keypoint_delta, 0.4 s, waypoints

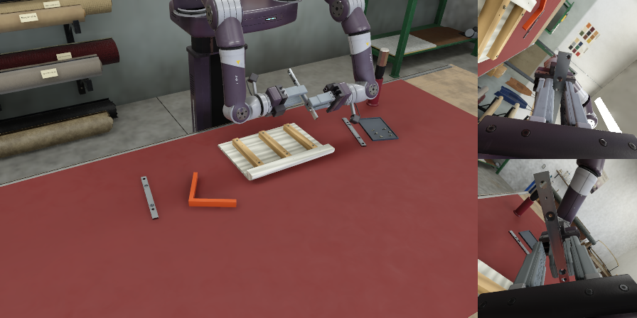R 196 589 1179, 88 -1 48, 23 -86 -44, 38. L 232 610 1157, -88 0 -48, 24 -87 -44, 16. Base. Camera 1543, 1 58 81, 100 -1 0

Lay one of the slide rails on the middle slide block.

R500500500509467483491533517 L500500500496513507504486493
